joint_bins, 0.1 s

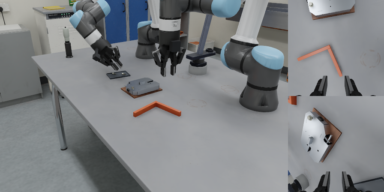R joints 10 18 108 98 64 -34, 445 -114 98, -49 35 -80, 45 -68 -58, 22. L joints 7 -12 127 115 90 -93, 408 241 172, 0 0 -100, -98 17 0, 31. Camera 982 944 498, -50 -75 -44, -83 55 -1

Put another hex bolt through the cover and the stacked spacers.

125 128 128 124 129 139 65 128 128 128 128 128 128 96
